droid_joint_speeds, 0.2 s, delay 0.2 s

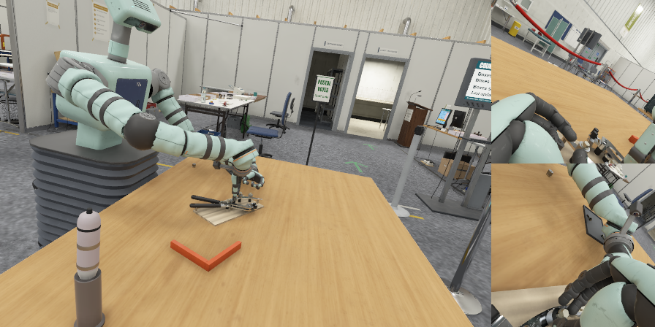R joints 76 36 -67 63 131 -74 -47, 566 -60 52, 0 0 -100, -14 99 0, 13, tips 12 27 104, 20 52 106, 5 52 105. L joints 43 9 0 54 112 -70 13, 599 30 53, -25 -95 -18, -97 25 0, 5, tips 15 -27 91, 15 -52 92, 6 -36 62. Torso joints 206. Base. Camera 739 -944 449, -16 94 -30, 97 21 14

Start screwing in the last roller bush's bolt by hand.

[0.01, -0.03, 0.01, -0.05, 0.05, -0.06, -0.05, 0.88, 0.000, 0.006, 0.005, 0.000, -0.020, 0.000, 0.000, -0.016, 0.004, 0.00, 0.00, 0.00, -0.01, 0.00, 0.00, 0.00, 0.94, 0.000, 0.000, 0.000, 0.000, 0.000, 0.000, 0.000, 0.000, 0.000, 0.000, 0.000, 0.000, 0.00]
